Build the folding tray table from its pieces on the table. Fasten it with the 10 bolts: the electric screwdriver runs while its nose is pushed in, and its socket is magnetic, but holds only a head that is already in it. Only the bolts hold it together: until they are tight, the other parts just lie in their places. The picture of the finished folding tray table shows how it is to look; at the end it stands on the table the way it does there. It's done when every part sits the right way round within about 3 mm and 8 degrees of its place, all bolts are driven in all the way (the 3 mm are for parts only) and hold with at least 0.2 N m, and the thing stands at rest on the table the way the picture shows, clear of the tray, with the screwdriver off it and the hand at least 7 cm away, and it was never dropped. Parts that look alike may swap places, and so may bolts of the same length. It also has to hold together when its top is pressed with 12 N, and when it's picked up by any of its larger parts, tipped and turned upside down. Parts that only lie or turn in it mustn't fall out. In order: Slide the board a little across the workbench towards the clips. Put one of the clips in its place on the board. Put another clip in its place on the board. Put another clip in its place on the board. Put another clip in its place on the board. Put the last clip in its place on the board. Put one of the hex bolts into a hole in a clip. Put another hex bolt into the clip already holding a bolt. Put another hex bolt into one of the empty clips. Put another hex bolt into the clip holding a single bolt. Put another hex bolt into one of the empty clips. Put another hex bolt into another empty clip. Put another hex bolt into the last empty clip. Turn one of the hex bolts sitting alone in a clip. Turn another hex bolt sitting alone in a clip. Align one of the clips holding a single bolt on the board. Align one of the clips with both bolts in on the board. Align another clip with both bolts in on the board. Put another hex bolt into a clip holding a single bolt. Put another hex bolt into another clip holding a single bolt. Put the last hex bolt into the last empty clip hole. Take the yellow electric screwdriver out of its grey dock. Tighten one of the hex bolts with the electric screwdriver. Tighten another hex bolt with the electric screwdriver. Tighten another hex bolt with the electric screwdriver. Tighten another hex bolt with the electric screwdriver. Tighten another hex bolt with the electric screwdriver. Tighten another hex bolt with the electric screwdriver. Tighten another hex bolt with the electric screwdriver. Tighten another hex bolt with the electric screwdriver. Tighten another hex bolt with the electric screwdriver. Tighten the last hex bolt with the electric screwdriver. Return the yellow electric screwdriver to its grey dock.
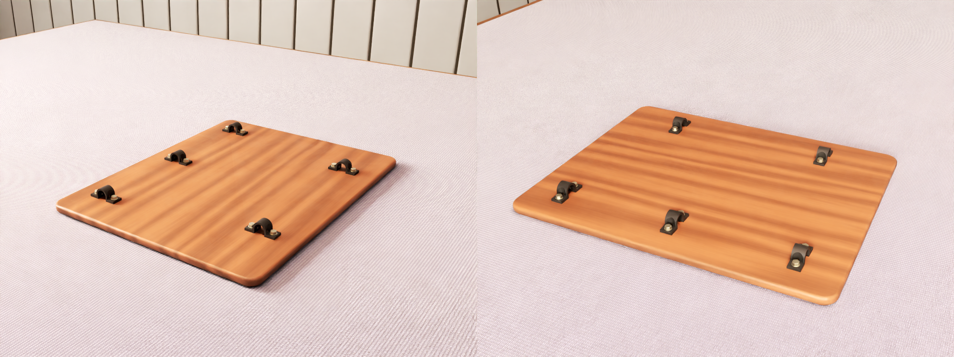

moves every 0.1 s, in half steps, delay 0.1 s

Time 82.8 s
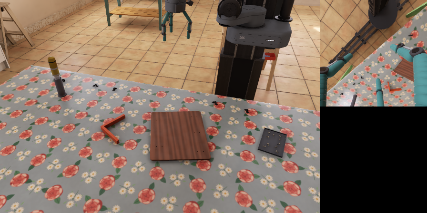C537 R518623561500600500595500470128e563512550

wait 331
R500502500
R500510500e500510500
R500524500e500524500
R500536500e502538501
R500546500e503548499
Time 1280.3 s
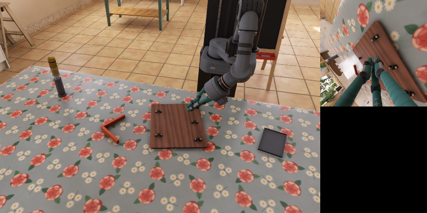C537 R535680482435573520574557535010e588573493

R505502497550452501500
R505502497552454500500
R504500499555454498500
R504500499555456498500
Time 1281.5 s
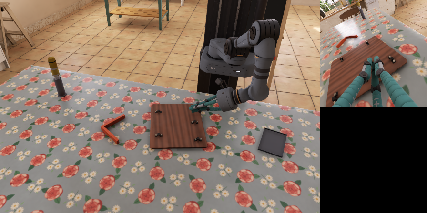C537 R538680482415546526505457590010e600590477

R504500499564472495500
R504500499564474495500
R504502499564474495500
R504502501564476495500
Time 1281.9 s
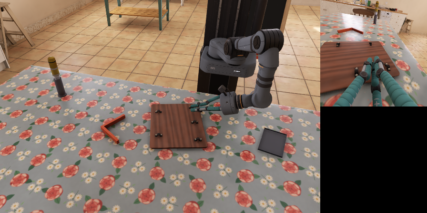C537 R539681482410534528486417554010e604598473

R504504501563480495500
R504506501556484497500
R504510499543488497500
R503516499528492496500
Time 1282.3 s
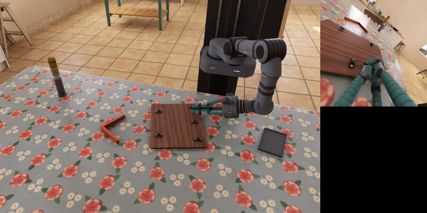C537 R540682482408525529480404518010e607606470

R500522500517496499500
R499524502
R499518502
hold
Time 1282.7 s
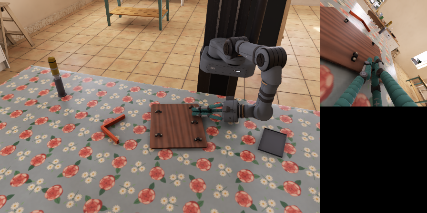C537 R540687482407522529479402507010e607612468

hold
hold
hold
hold
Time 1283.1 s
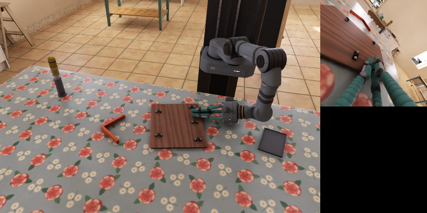C537 R540687482407523529479403507010e607611468

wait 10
R500502500
R500504500
hold
hold
R501502498501500498500
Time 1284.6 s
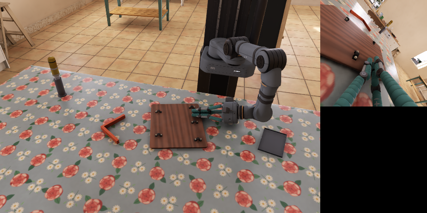C537 R540687482407522529479403507010e607612468

hold
hold
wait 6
R500502500500500500505
hold
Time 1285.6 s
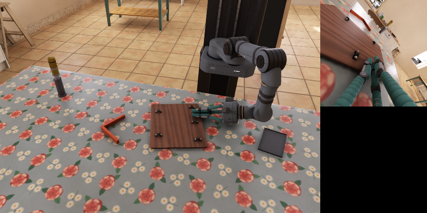C537 R540687482407523529478403507010e607612468

hold
hold
hold
hold
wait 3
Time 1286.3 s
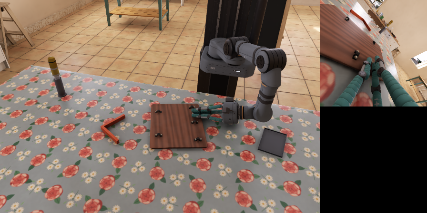C537 R540687482407523529479403507014e607612468

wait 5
R500498500
R503490499
R507480498
R511468497
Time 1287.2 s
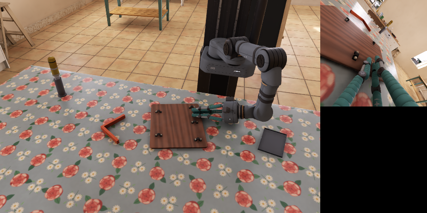C537 R541684482407523529478403507015e608610469

R511464497
R509470499
R506482500
R504492499
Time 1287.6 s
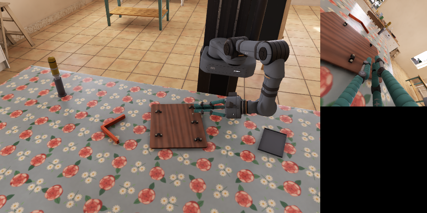C537 R543679482407523529478403507015e609604471

hold
hold
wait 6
B500499500
B500492500
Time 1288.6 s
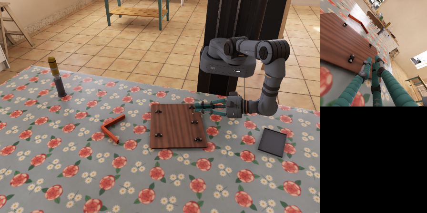C537 R543679482407523529478403507015e609604471

B500480500
B500466500
B500453500
B500445500
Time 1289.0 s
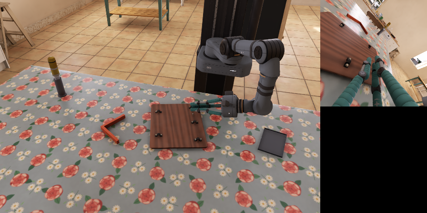C537 R534679485407522529479403507015e597604475

B499440500
B499439500
B500441500
B500448500
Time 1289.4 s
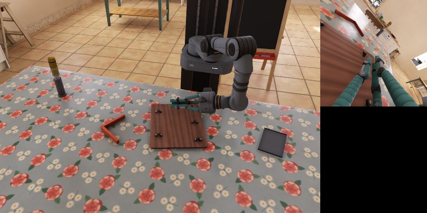C537 R509678493407523529478403507015e572604483

B500458500
B500470500
B500484500
hold
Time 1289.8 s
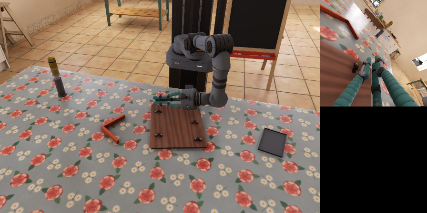C537 R492679498407523529478403507015e558604487

hold
hold
hold
hold
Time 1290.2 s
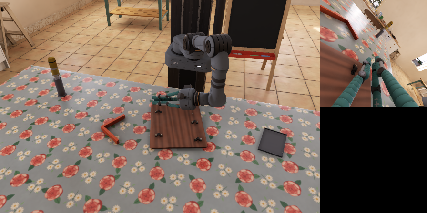C537 R493679497407523529478403507015e559604487

hold
hold
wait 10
R503500499498500499503
R511500497494502494500
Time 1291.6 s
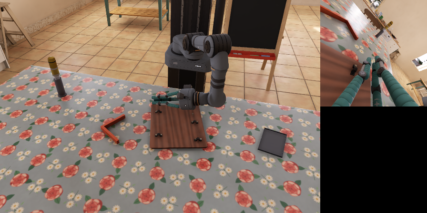C537 R493679497407523529478403507015e559604487

R523502493485502487500
R540502485476506478500
R555500479466510468500
R568502477458514460500
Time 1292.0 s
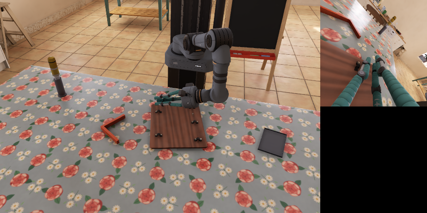C537 R499679495412538528467408521018e560592493

R574502477456516455500
R576502478456520453500
R576504480459524451500
R576506478462526448500
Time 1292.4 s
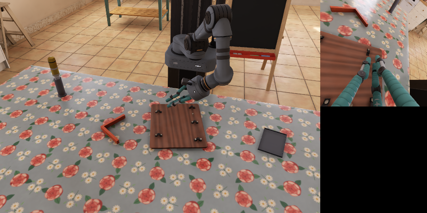C537 R517679490437576518443439556018e556574508

R574508477464528449500
R572508479468530450500
R567508479472530449500
R556508482478526455500
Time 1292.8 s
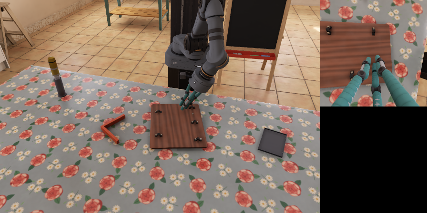C537 R533681486472596507442478578018e549565519

R543506484484520465500
R531504489489514474500
R519502493495510484500
R507502498499504491500
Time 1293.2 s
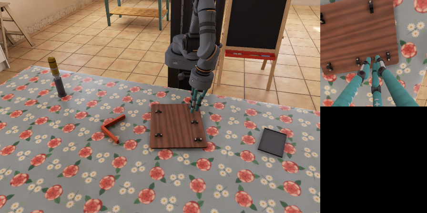C537 R540682483491600500449495586018e544564522

hold
hold
hold
hold
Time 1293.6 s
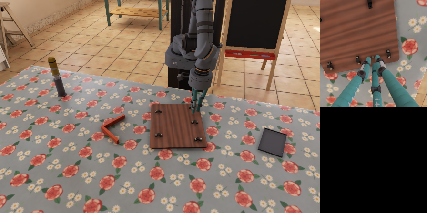C537 R540682483492600500449496586018e544564522

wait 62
R500504500
R501516498
R501530496498500499500e510512480
R501528498
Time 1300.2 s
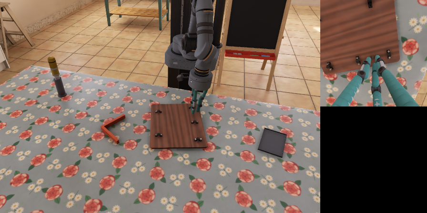C537 R540684483493600500449496586018e544565519

R502514501
hold
hold
hold
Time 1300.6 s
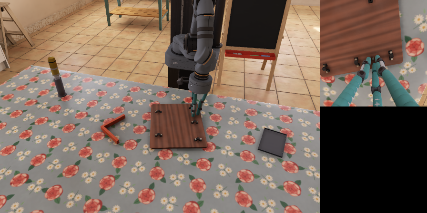C537 R540687483493600499449497586018e545566518

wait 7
R500500500500500500490
hold
hold
hold
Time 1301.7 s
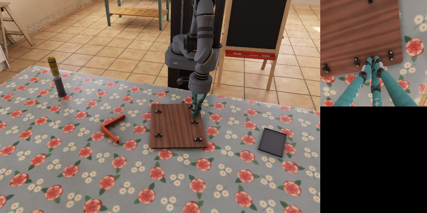C537 R540687483493600499449497586010e545566518

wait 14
R500498500
R500488500
R496478501
R472476504
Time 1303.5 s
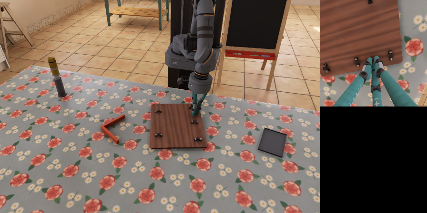C537 R540685483493600499449497586010e545565520

R443480509
R417488511
R408496513
R401502515
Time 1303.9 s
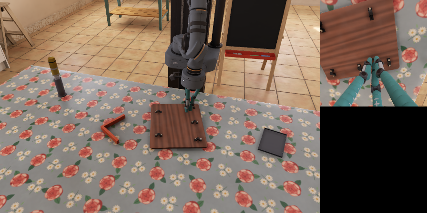C537 R527682485493600499449497586010e535563523

R402504517
R415504517
R433502514
R453502508
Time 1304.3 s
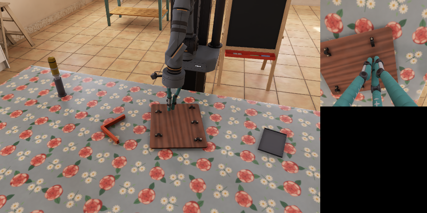C537 R506683489493600499449497586010e523563524

R470500503
R485498502
hold
R500500500
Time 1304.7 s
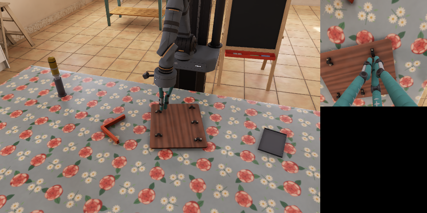C537 R502682489493600499449497586010e520563524

R500500500502502501500
R500500500
hold
hold
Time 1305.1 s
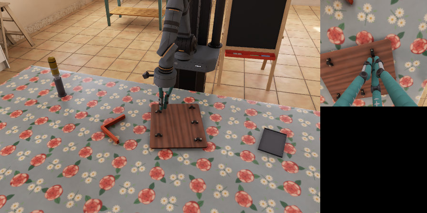C537 R502682489493600500450496586010e520563524

hold
hold
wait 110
R500506500
R498516499499500497500
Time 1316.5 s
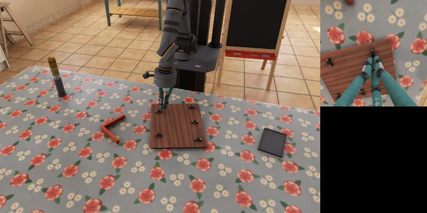C537 R502683489493600500450496586010e520563524

R497522501
R497516501
hold
hold
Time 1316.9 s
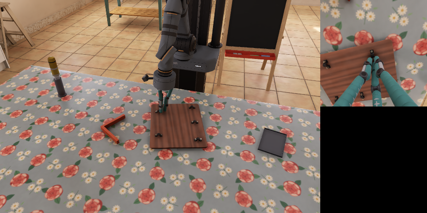C537 R502686489494600500450497586010e518564522

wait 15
R502500501
R502500501501500503500
hold
hold
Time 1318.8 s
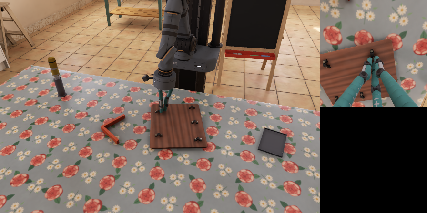C537 R502686489493600500450496586010e519564521

hold
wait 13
R500502500
R500506500
R500506500e501508503
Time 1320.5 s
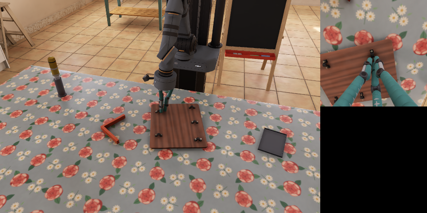C537 R502687489493600500450496586010e519565521

hold
hold
R500500500
hold
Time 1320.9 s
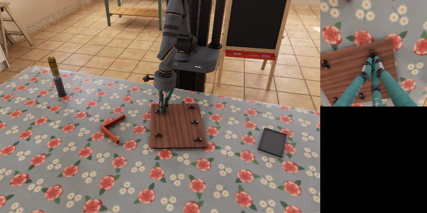C537 R502687489493600500450496586010e519566522

hold
hold
hold
hold
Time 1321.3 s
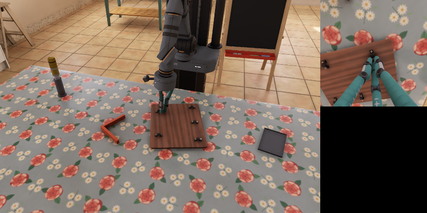C537 R502687489493600500450496586010e519566522

hold
hold
R500500500500500500508
hold
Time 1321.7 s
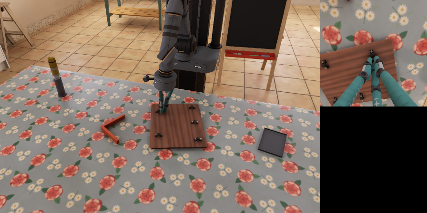C537 R502687489493600500450496586010e519566522

hold
hold
hold
hold
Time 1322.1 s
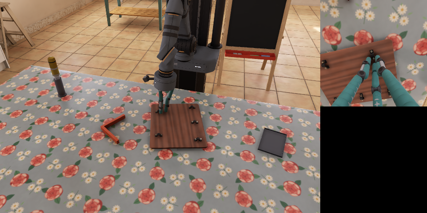C537 R502687489493600500450496586018e519566522

hold
hold
hold
hold
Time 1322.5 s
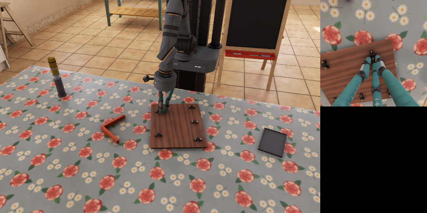C537 R502687489493600500450496586018e519566522

hold
hold
hold
hold
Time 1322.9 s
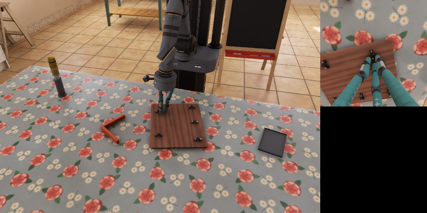C537 R502687489493600500450496586018e519566522

hold
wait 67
R500498500
R500492500e500492500
R500480500e499480497
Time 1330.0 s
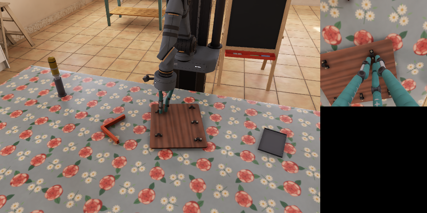C537 R502686489493600500450496586018e519565522

R500468500e499466497
R500458500e499456497
R500450500e499448497
R500442500e501440498
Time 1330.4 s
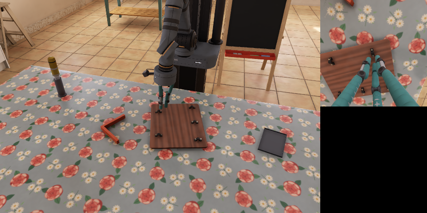C537 R502677489493600500450496586018e519556522

R500434500e499432496
R500430500e499424491
R499430502e497416482
R499432502e497412476
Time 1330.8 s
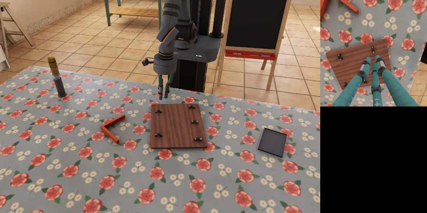C537 R502662489493600501450496586018e520544525

R500436500e495408469
R500442500e495408463
R499450502e494410458
R499458502e493416456
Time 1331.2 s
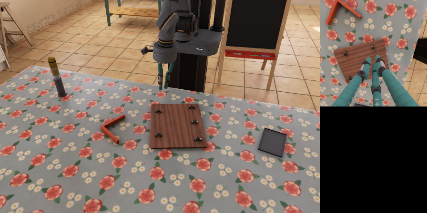C537 R502649489493600501450495586018e520534527

R501470503e493428456
R501484503e494442458
R499494502e494460465
Re497476476
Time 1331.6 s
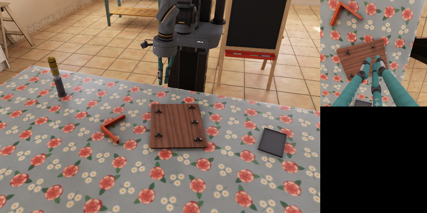C537 R502646489493600501450496586018e519526523

hold
hold
hold
hold
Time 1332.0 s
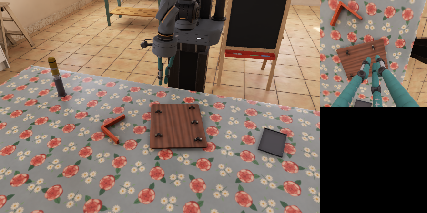C537 R502646489493600500450496586018e519524522

hold
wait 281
B500499500
B500491500
R500500500 B499477500
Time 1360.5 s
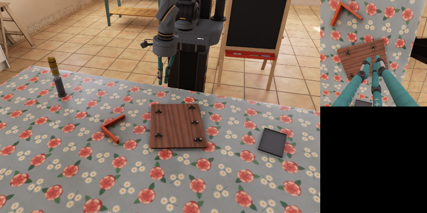C537 R500646490492600500450496586018e518524522

B499463501
B500451501
B500443501
B499439500
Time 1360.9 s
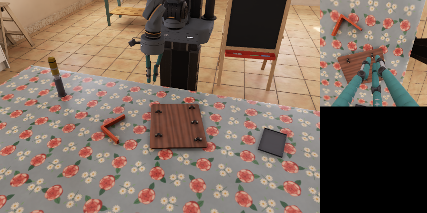C537 R482646495493600500450496586018e500524528

B499439500
B500442501
B500448501
B499458501
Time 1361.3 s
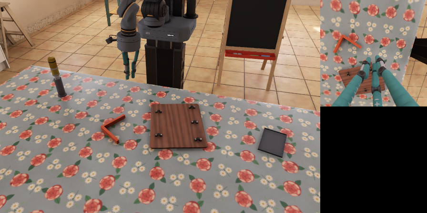C537 R456646504493600500449496586018e476524536

B499470500
B500484500
hold
hold
